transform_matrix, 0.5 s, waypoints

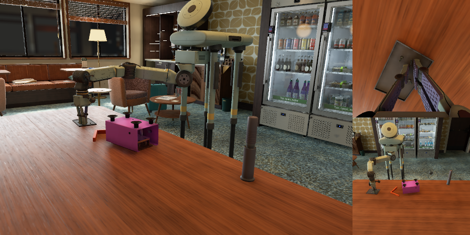R 866 -95 20, 0 -1 -100, 91 41 0, 11. Base. Camera 1398 1391 419, -61 -76 -24, -78 62 2
matrix: -0.407 0.913 0.000 0.866 0.913 0.407 -0.006 -0.095 -0.005 -0.003 -1.000 0.020; gripper: 0.011
base: 0.000 0.000 0.000

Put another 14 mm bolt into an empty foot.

matrix: -0.407 0.913 -0.001 0.866 0.913 0.407 -0.007 -0.095 -0.006 -0.003 -1.000 0.020; gripper: 0.004
